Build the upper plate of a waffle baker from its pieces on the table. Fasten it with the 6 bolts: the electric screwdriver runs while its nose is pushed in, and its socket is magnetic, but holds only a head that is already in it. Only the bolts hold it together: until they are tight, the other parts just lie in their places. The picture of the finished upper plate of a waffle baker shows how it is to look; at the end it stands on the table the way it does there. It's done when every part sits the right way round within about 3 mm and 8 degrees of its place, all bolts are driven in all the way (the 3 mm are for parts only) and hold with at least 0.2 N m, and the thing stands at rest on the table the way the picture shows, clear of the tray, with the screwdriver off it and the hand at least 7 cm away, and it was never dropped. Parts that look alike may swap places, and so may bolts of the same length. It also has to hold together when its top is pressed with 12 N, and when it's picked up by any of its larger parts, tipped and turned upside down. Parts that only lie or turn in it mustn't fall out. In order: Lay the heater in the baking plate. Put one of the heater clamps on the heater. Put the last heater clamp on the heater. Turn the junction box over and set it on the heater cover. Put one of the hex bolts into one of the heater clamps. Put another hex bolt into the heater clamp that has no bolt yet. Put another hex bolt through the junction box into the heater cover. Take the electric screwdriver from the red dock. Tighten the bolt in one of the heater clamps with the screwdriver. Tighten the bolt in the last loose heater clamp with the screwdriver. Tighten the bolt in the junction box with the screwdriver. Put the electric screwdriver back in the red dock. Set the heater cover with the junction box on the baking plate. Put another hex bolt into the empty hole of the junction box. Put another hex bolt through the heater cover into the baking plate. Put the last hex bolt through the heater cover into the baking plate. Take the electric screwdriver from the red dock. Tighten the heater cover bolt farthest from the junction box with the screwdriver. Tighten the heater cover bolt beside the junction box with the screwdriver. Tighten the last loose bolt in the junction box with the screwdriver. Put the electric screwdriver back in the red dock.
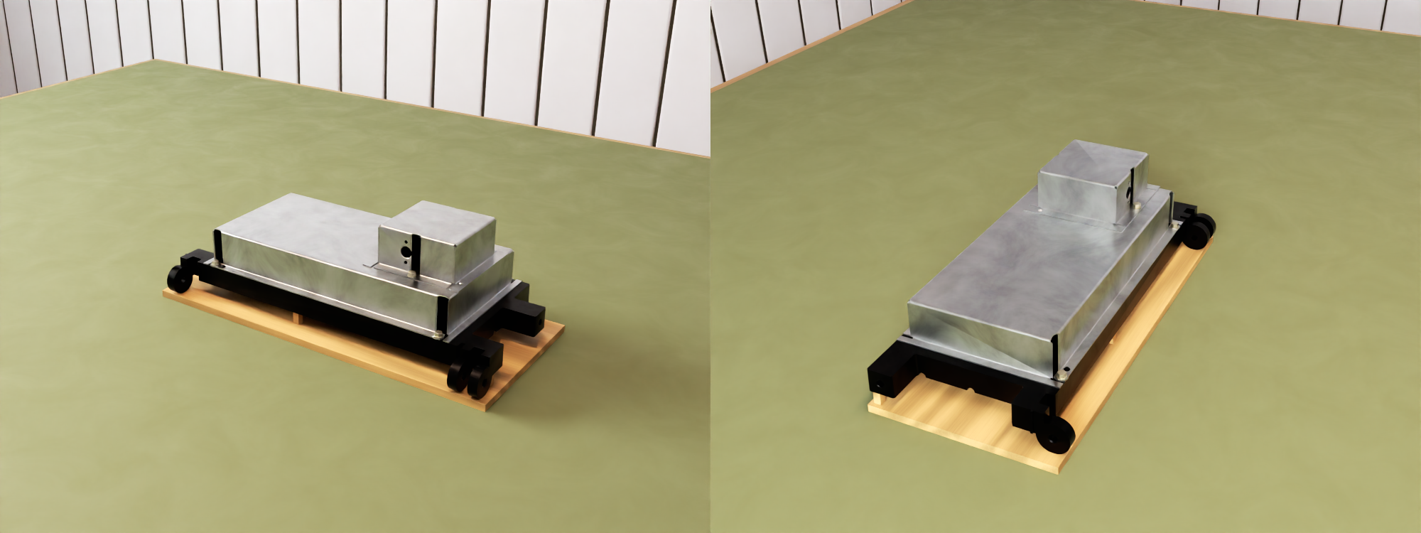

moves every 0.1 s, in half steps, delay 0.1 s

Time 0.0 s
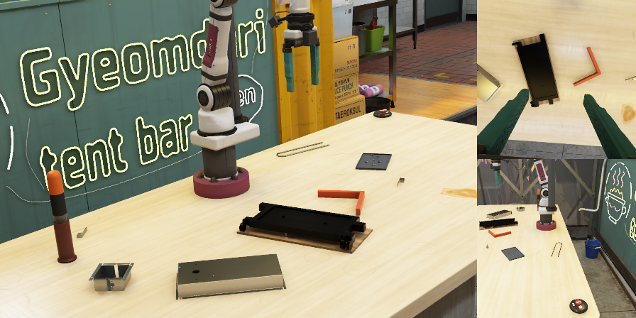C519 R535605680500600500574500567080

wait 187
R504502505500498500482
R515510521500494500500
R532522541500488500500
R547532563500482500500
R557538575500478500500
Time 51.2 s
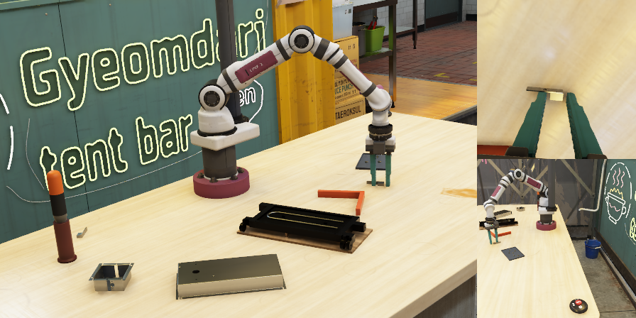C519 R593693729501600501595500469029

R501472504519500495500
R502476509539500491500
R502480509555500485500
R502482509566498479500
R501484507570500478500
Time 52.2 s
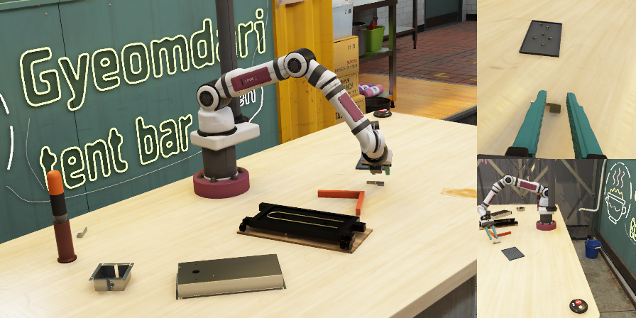C519 R594684731525553581595501470029

R498518494519500495500
R499520498
R500516500
R500510500
R500506500
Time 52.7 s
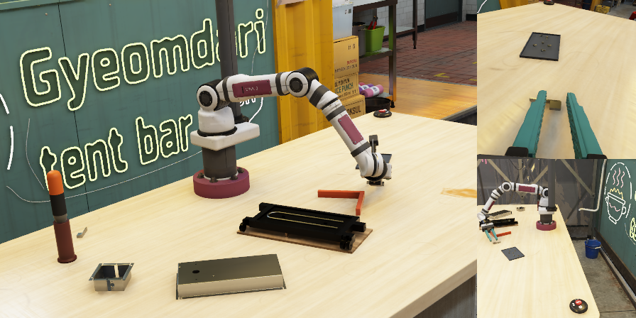C519 R593688730526546585595501470029

hold
hold
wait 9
R500504500500502500500
R499512498500504500500
R499514498
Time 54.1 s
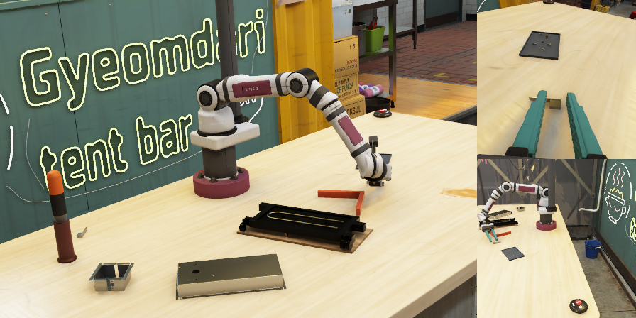C519 R593689730527546585595501469029

R499512498
R500510500
R500508500
R500506500
hold
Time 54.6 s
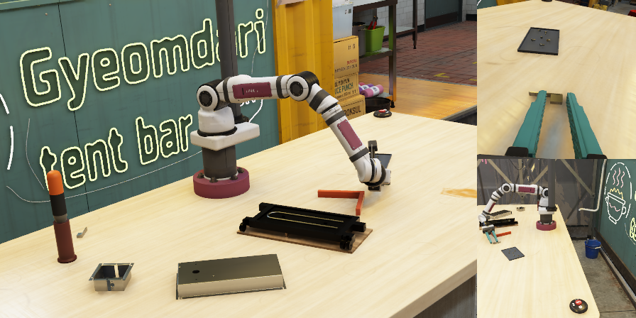C519 R593691730528546584595501468029

R502502499
R502500499500500500471
R500500500
hold
hold
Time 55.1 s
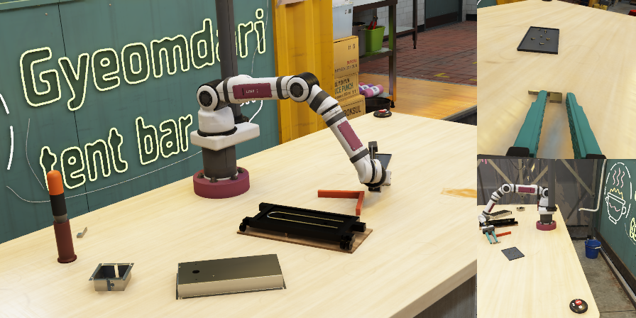C519 R593692730528546584595501468017

hold
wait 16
R500494500497498500500
R497482500490494498500
R493468498476486496500
R484460490458474493500
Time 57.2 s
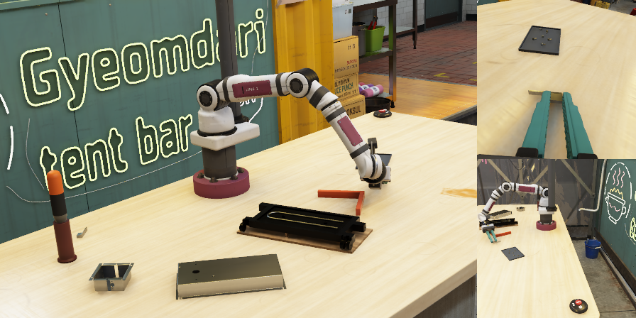C519 R593688730525552582596497472017

R472458479444466492500
R456464466437464492500
R443472453435462494500
R434480445435460497500
R430484441435458497500
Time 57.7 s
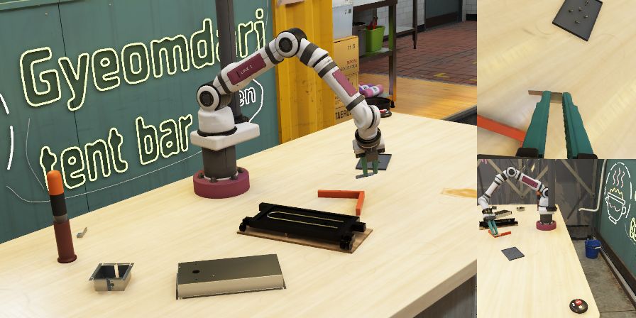C519 R581680720510587548598484509017

R428484440438456497500
R426480439439454496500
R424478433441452494500
R423476431444452492500
R422476430448450491500
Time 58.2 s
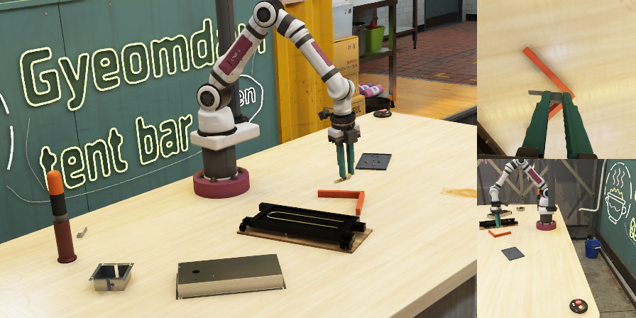C519 R561675704507600500585494553017

R422478430455452490500
R420484431461458491500
R423490434467464488500
R425494437476470486500
R429494439483478486500
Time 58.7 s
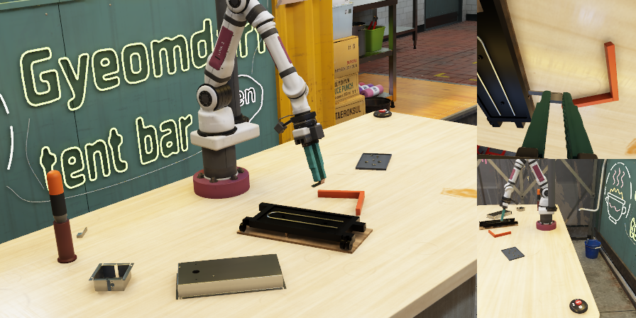C519 R541671687524594475560506580017

R432496442487484487500
R437496446491490486500
R442498449494494487500
R446506451496496485500
R449518454500496484500
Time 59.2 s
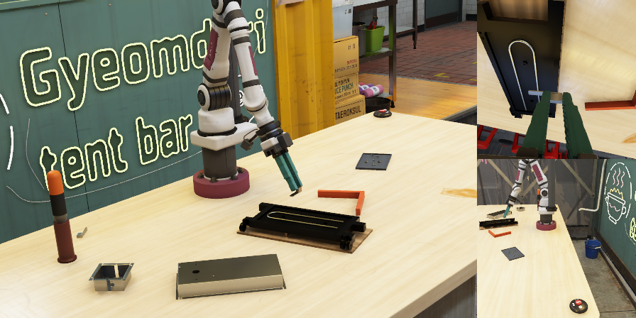C519 R526672675540587472553503585017

R455528462503496487500
R470534476
R484534487
R493528495
R499518498
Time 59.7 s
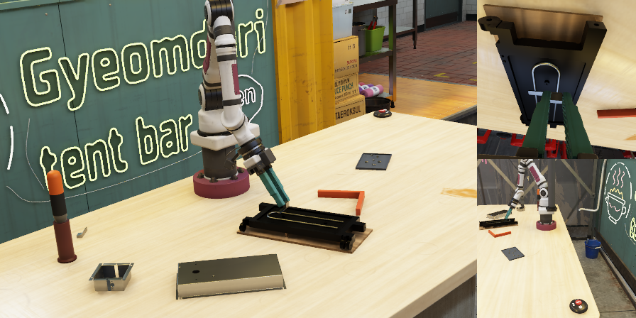C519 R519680669545585473551499586017

R500510500
R501506502
hold
hold
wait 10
R498504501
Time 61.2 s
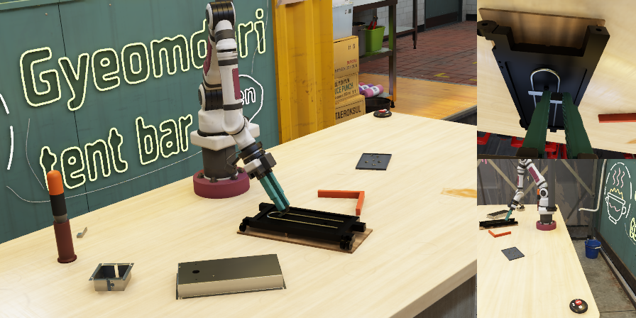C519 R519681669545585473551500586017

R497506500
R497506500
R500506500
hold
R501502502
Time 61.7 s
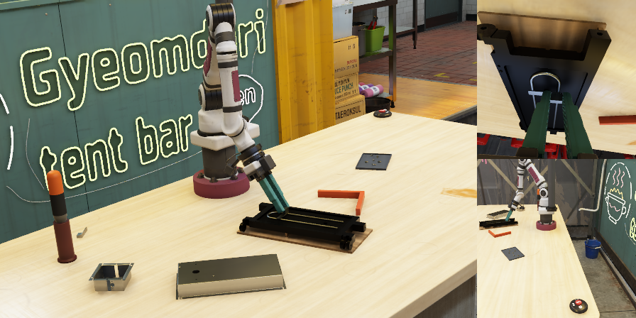C519 R519683669545585473551500586017

hold
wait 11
R500500500500500500514
R500500500500500500509
hold
hold
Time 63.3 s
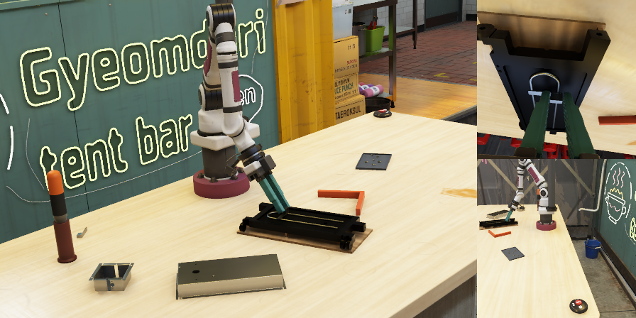C519 R519683670545585473551500586026

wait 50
R500496500
R500480500
R492464496498506501500
R472458482495518504500
R449464467494530508500
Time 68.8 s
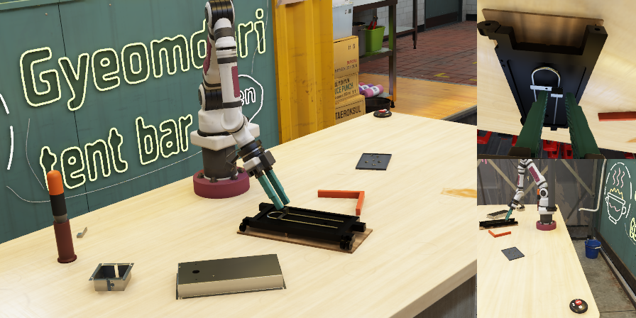C519 R518678669544585471554501584026

R427482452499540511500
R412500443505548512500
R404506440505552512500
R401504439505554512503
R399504438506554511500
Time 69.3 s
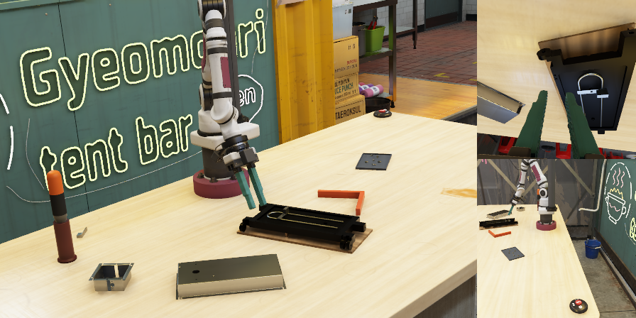C519 R497675656523588459582506558026

R399504441506552508500
R396502446506552508500
R394502453505554506500
R390502458507556505500
R388502465507556505500
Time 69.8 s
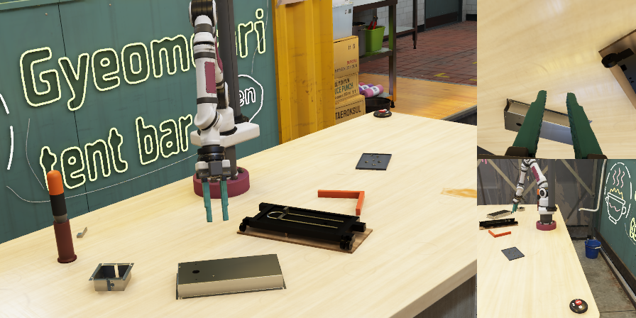C519 R471678643499592460599508515029

R386502475507556502500
R385502486508556501500
R387502498509558498500
R390504508509558498500
R393504521509558495500
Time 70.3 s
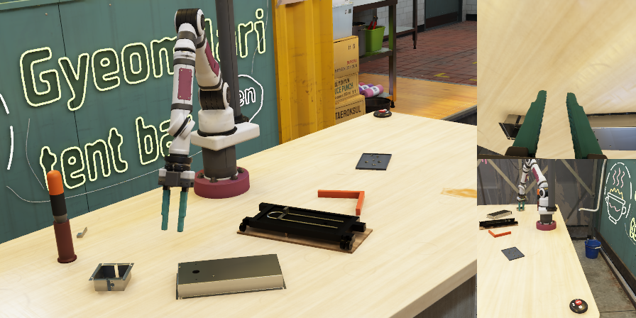C519 R443680640483594472594507466029

R393504531509560495500
R398504540509560492500
R400504546508560491500
R405504552507560489500
R408506555508560488500
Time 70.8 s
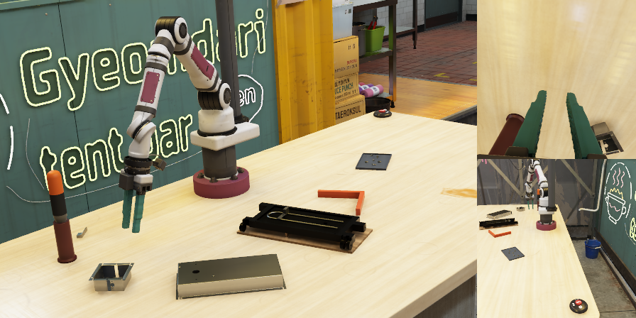C519 R416681650481598490565505424029

R408510558507562486500
R409510557504562486500
R412510557501560486500
R415510554500558487500
R423510551498554488500
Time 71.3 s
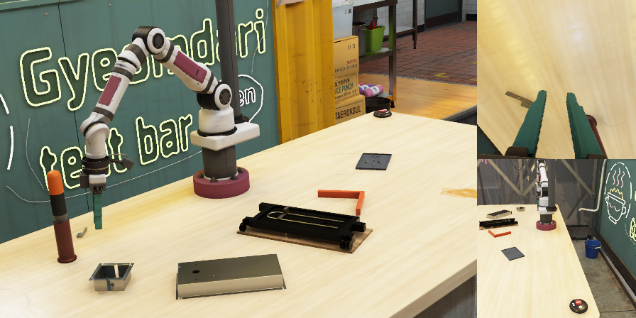C519 R393682664492600500517502401029

R433512545498546488500
R455518530498530491500
R476524515500514497500
R490524503500504500500
R496518501
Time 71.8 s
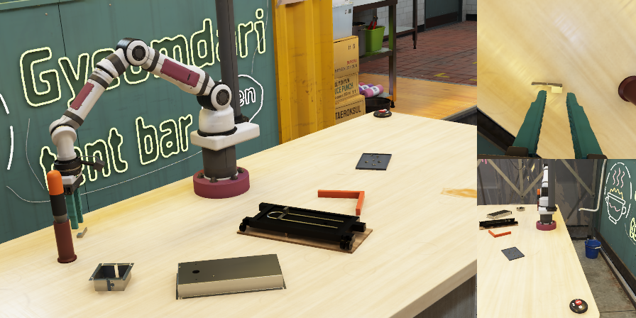C519 R381687673501600501488501401029

R497510500
R499506498
hold
hold
hold
